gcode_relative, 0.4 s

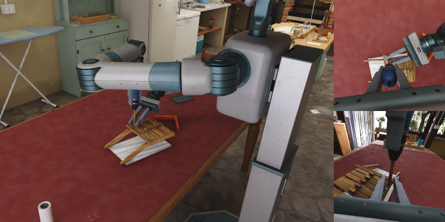R 548 86 859, -8 91 -40, 100 9 -1, 27. L 549 81 979, 1 0 -100, -27 -96 0, 36. Camera -262 1065 1594, 48 -75 -46, -82 -56 6

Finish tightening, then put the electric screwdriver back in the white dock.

T2 G91 G1 X0.0 Y0.0 Z0.0 A0.0 B0.0 C0.0 S0.1
